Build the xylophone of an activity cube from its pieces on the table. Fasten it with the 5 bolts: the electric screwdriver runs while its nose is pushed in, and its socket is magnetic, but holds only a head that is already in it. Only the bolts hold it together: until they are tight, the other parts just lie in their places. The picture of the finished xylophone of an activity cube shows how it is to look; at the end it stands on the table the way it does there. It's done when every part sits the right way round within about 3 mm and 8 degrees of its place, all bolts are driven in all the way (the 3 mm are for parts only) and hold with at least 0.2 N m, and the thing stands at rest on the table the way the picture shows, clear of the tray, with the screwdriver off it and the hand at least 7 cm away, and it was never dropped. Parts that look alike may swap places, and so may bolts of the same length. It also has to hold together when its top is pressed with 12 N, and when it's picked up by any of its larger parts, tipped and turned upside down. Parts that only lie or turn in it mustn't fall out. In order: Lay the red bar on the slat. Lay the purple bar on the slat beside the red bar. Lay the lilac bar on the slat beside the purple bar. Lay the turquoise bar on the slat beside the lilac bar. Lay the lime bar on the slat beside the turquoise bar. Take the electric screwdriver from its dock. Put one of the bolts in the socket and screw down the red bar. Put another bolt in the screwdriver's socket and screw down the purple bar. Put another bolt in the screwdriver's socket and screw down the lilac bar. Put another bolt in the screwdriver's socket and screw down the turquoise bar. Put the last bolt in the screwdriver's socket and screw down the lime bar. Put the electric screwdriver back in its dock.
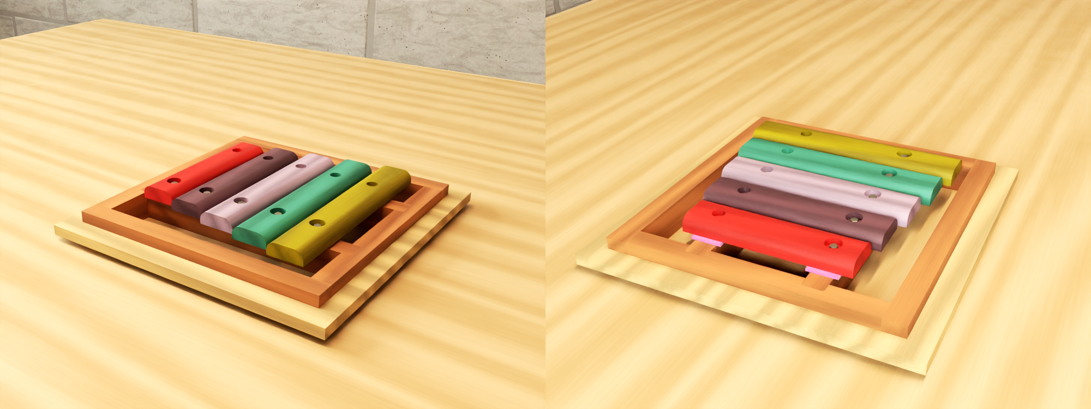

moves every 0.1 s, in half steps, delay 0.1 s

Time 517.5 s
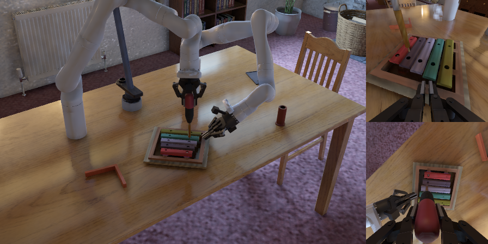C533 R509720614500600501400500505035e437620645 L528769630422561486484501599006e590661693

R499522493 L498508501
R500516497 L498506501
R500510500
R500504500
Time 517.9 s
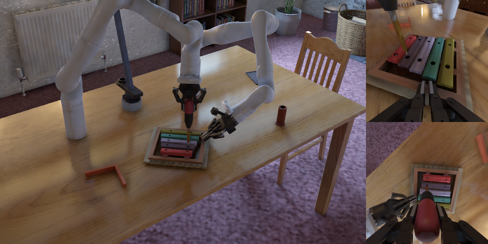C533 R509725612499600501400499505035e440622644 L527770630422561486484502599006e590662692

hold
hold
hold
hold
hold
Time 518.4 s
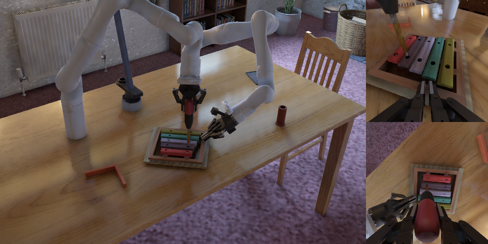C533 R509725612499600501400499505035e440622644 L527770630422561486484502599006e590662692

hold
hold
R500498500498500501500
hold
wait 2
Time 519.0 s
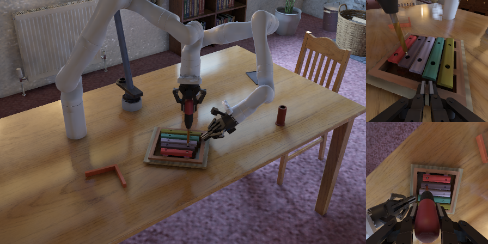C533 R509725612499600500400499505035e440622644 L527770630422561486484502599006e590662692

hold
hold
hold
hold
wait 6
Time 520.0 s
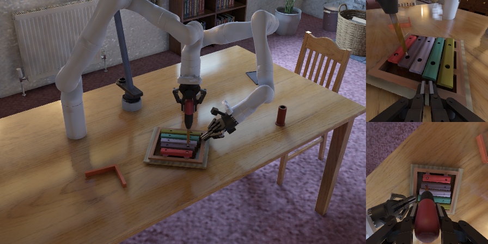C533 R509725612499600500400499505035e440622644 L527770630422561486484502599006e590662692

hold
hold
hold
hold
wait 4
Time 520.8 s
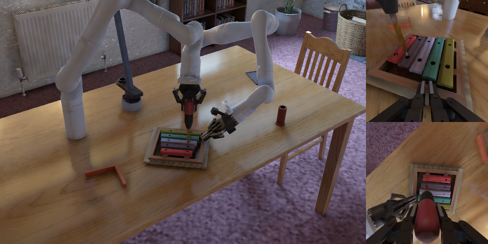C533 R509725612499600500400499505035e440622644 L527770630422561486484502599006e590662692

hold
hold
hold
hold
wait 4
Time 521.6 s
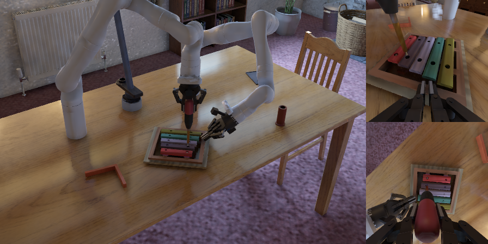C533 R509725612499600500400499505035e440622644 L527770630422561486484502599006e590662692

hold
hold
hold
hold
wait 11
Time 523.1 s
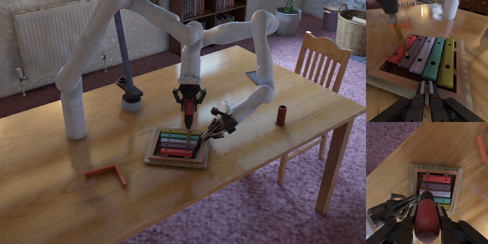C533 R509725612499600500400499505035e440622644 L527770630422561486484502599006e590662692

hold
hold
hold
hold
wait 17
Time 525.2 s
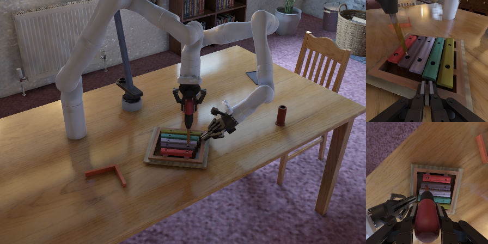C533 R509725612499600500400499505035e440622644 L527770630422561486484502599006e590662692

hold
hold
hold
hold
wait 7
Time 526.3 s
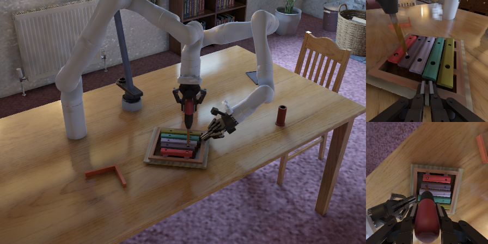C533 R509725612499600500400499505035e440622644 L527770630422561486484502599006e590662692

hold
hold
hold
hold
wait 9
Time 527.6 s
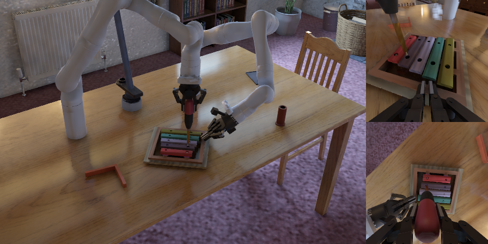C533 R509725612499600500400499505035e440622644 L527770630422561486484502599006e590662692

hold
hold
hold
hold
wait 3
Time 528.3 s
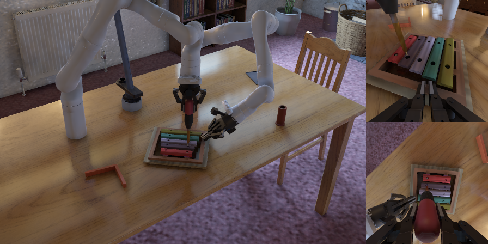C533 R509725612499600500400499505035e440622644 L527770630422561486484502599006e590662692

hold
hold
hold
hold
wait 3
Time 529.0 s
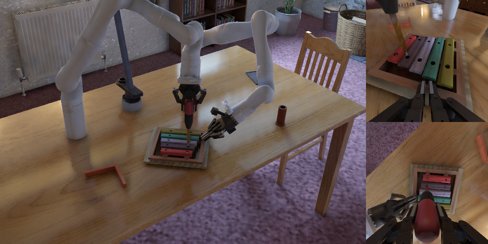C533 R509725612499600500400499505035e440622644 L527770630422561486484502599006e590662692

hold
hold
hold
hold
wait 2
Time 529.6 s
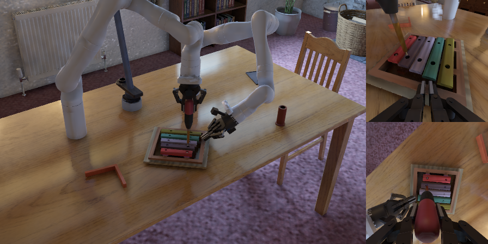C533 R509725612499600500400499505035e440622644 L527770630422561486484502599006e590662692

hold
hold
hold
hold
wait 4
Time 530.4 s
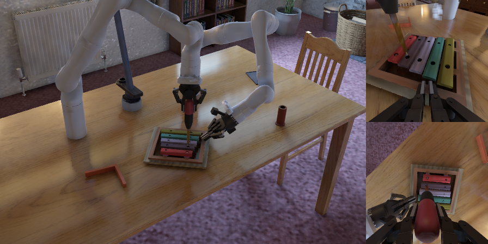C533 R509725612499600500400499505035e440622644 L527770630422561486484502599006e590662692

hold
hold
hold
hold
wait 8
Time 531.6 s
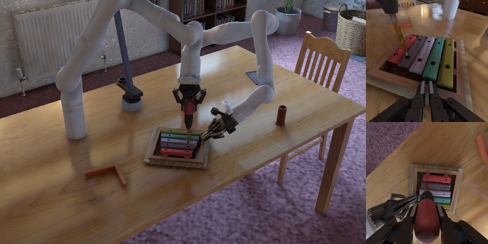C533 R509725612499600500400499505035e440622644 L527770630422561486484502599006e590662692

hold
hold
hold
hold
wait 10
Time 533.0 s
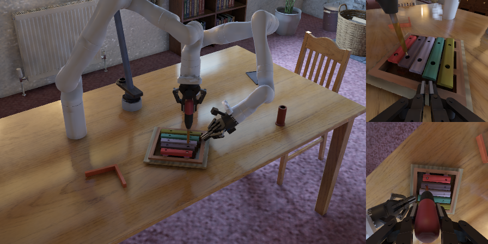C533 R509725612499600500400499505035e440622644 L527770630422561486484502599006e590662692

hold
hold
hold
hold
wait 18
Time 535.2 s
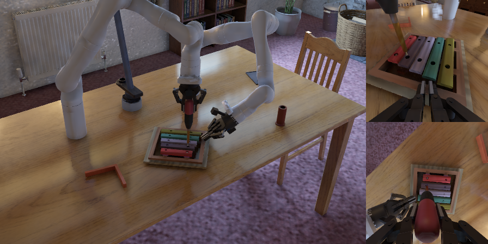C533 R509725612499600500400499505035e440622644 L527770630422561486484502599006e590662692

hold
hold
hold
hold
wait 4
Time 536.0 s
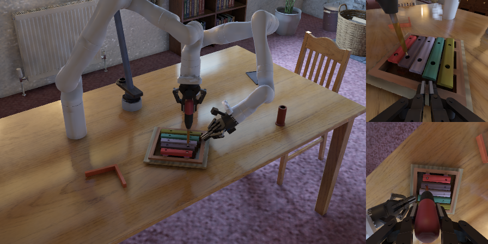C533 R509725612499600500400499505035e440622644 L527770630422561486484502599006e590662692

hold
hold
hold
hold
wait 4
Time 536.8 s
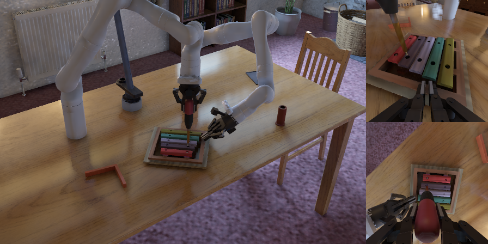C533 R509725612499600500400499505035e440622644 L527770630422561486484502599006e590662692

hold
hold
hold
hold
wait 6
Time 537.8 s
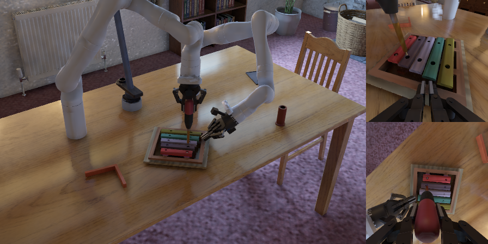C533 R509725612499600500400499505035e440622644 L527770630422561486484502599006e590662692

hold
hold
hold
hold
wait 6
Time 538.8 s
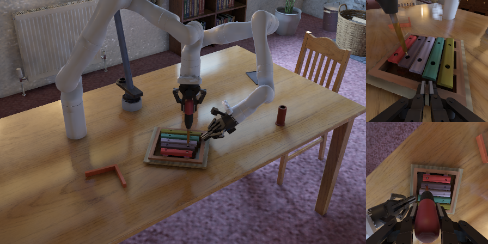C533 R509725612499600500400499505035e440622644 L527770630422561486484502599006e590662692

hold
hold
hold
hold
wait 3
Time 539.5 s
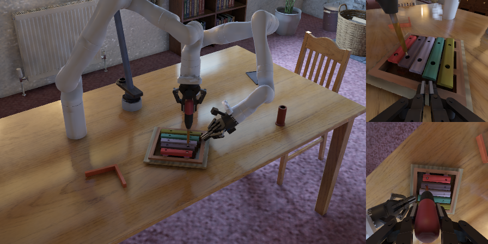C533 R509725612499600500400499505035e440622644 L527770630422561486484502599006e590662692

hold
hold
hold
hold
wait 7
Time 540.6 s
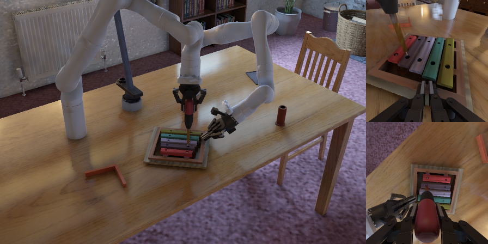C533 R509725612499600500400499505035e440622644 L527770630422561486484502599006e590662692

hold
hold
hold
hold
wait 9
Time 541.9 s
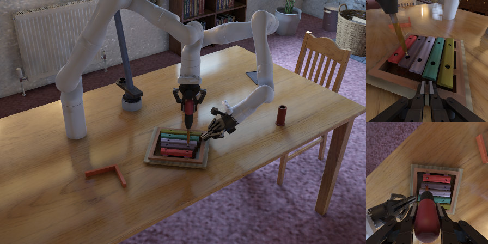C533 R509725612499600500400499505035e440622644 L527770630422561486484502599006e590662692

hold
hold
hold
hold
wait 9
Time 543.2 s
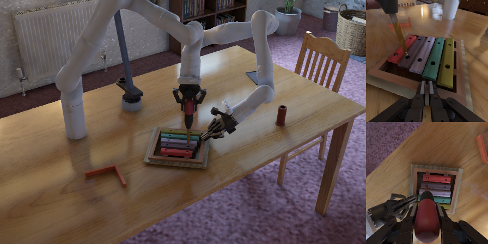C533 R509725612499600500400499505035e440622644 L527770630422561486484502599006e590662692

hold
hold
hold
hold
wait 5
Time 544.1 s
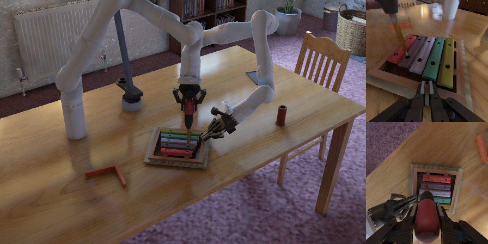C533 R509725612499600500400499505035e440622644 L527770630422561486484502599006e590662692

hold
hold
hold
hold
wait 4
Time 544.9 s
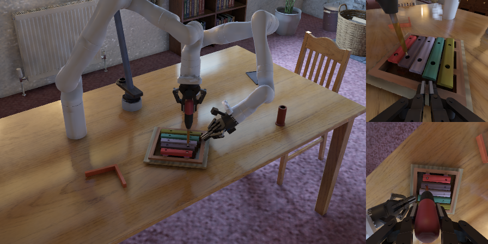C533 R509725612499600500400499505035e440622644 L527770630422561486484502599006e590662692

hold
hold
hold
hold
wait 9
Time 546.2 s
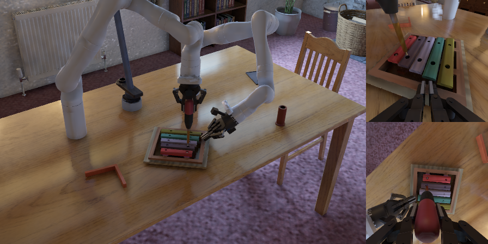C533 R509725612499600500400499505035e440622644 L527770630422561486484502599006e590662692

hold
hold
hold
hold
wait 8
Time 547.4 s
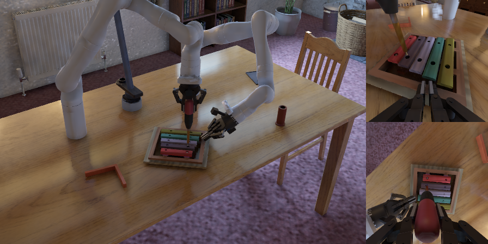C533 R509725612499600500400499505035e440622644 L527770630422561486484502599006e590662692

hold
hold
hold
hold
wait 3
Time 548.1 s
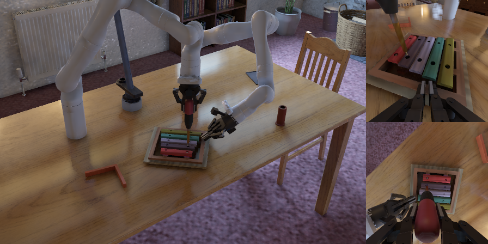C533 R509725612499600500400499505035e440622644 L527770630422561486484502599006e590662692

hold
hold
hold
hold
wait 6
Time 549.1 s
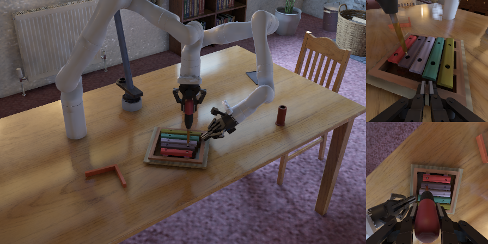C533 R509725612499600500400499505035e440622644 L527770630422561486484502599006e590662692

hold
hold
hold
hold
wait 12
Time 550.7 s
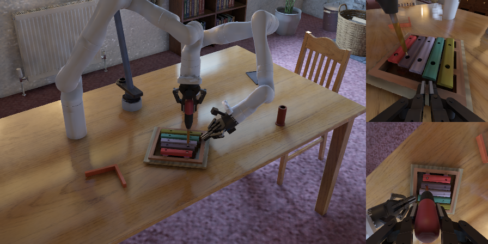C533 R509725612499600500400499505035e440622644 L527770630422561486484502599006e590662692

hold
hold
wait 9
R502500499
R502502499
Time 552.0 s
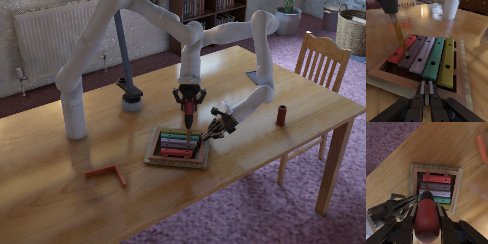C533 R509725612499600500400499505035e440622644 L527770630422561486484502599006e590662692

R502504499
R500506500
R500506500
R500506500
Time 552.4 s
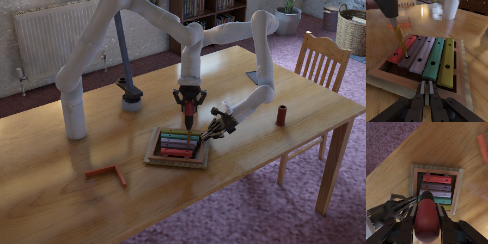C533 R509727612499600500400499505035e441622644 L527770630422561486484502599006e590662692

R500504500
R498504501
R498502501
R501502502
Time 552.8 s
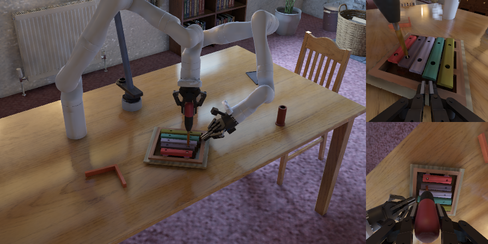C533 R509728612499600500400499505035e441623644 L527770630422561486484502599006e590662692

R500502500
R500502500
R500500500
hold
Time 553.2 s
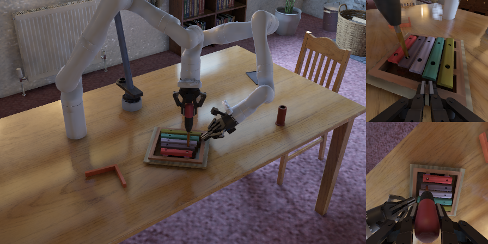C533 R509729612499600500400499505035e441623644 L527770630422561486484502599006e590662692

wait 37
R500500500
R500502500
R500504500
R500506500
R499508498
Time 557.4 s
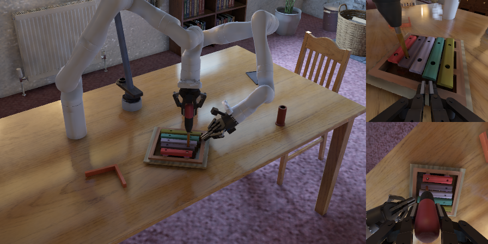C533 R509730612499600500400499505035e442623644 L527770630422561486484502599006e590662692

R499512498
R498514501
R498516501
hold
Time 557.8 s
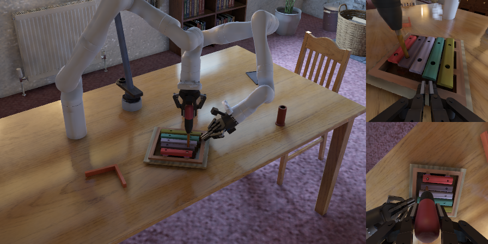C533 R509731612499600500400499505035e442623644 L527770630422561486484502599006e590662692

hold
R500512500
hold
Re504502507
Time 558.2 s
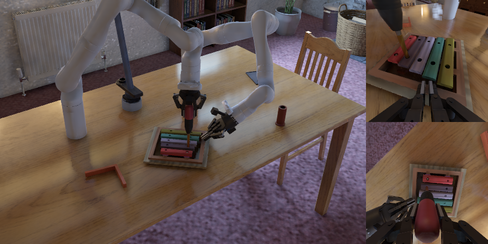C533 R509731612498600500400498505035e442623644 L527770630422561486484502599006e590662692

hold
hold
hold
hold
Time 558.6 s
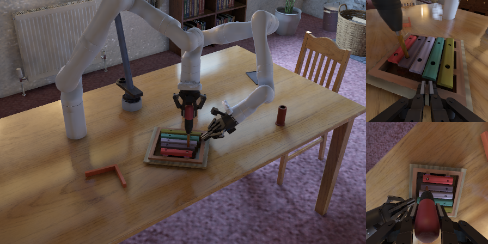C533 R509731612499600500400499505035e443623645 L527770630422561486484502599006e590662692

hold
hold
hold
R501512502
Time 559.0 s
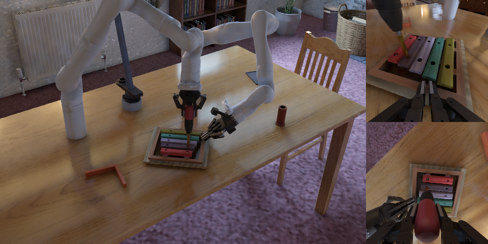C533 R509731612499600500400499505035e443623645 L527770630422561486484502599006e590662692

hold
hold
R498512501
hold
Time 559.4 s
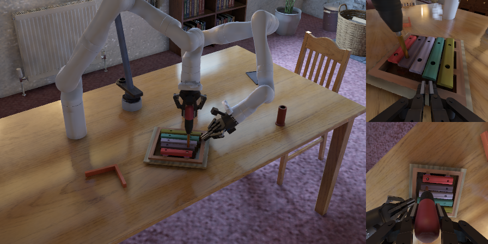C533 R509731612498600500400498505035e443624645 L527770630422561486484502599006e590662692

hold
hold
hold
R500512500
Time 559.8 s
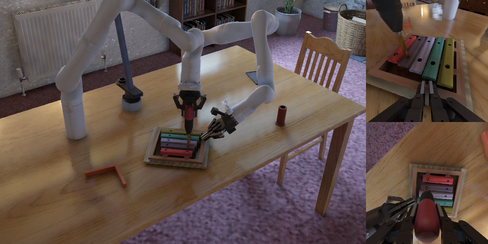C533 R509732612498600500400498505035e443624645 L527770630422561486484502599006e590662692

hold
hold
hold
hold
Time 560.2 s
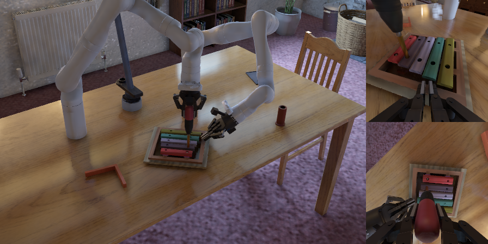C533 R509732612498600500400498505035e443624645 L527770630422561486484502599006e590662692

hold
R497512500
hold
hold
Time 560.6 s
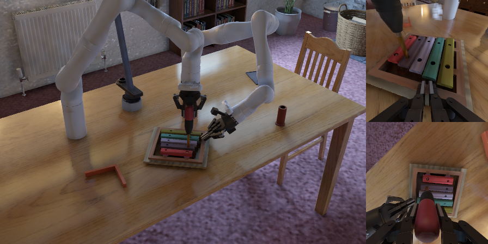C533 R509732612499600500400499505035e443623645 L527770630422561486484502599006e590662692

R500510500
R500512500
hold
hold
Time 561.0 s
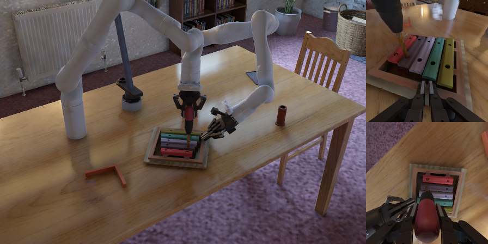C533 R509732612498600500400498505035e443624645 L527770630422561486484502599006e590662692

hold
hold
hold
R498512501
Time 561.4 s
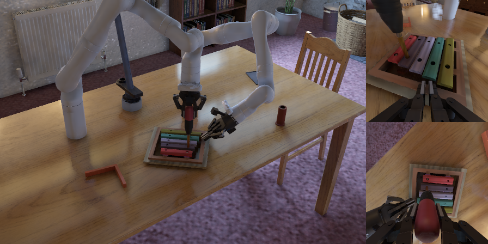C533 R509732612498600500400498505035e443624645 L527770630422561486484502599006e590662692

hold
hold
hold
hold
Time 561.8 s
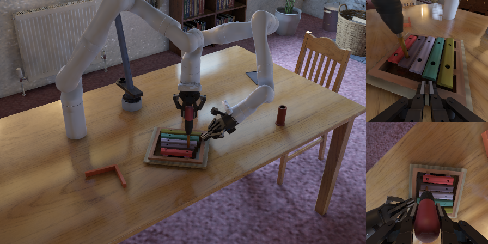C533 R509732612499600500400499505035e443624645 L527770630422561486484502599006e590662692

hold
R500512500
hold
R498512501
